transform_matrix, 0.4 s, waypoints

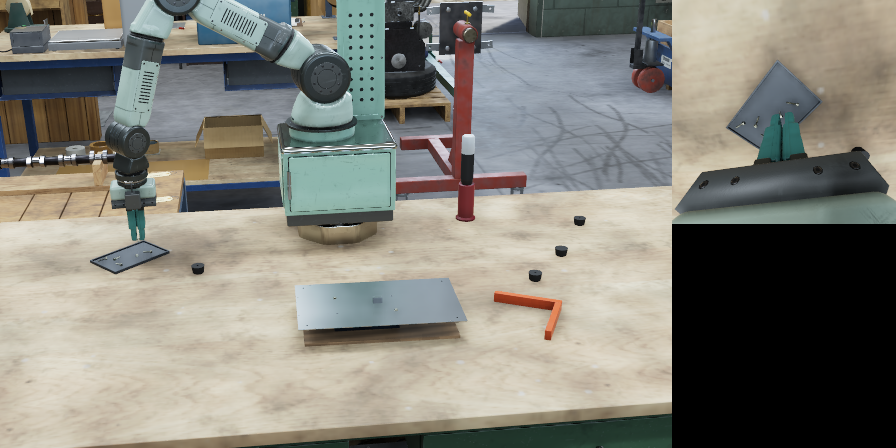R 96 -456 58, -6 -1 -100, -5 100 0, 6. Camera 2013 -197 838, -92 9 -38, 10 99 -2
matrix: -0.997 -0.054 -0.060 0.096 -0.054 0.999 -0.005 -0.456 0.060 -0.002 -0.998 0.058; gripper: 0.006

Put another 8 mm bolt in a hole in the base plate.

matrix: -0.887 0.345 -0.308 0.203 0.325 0.939 0.115 -0.377 0.329 0.002 -0.944 0.107; gripper: 0.005
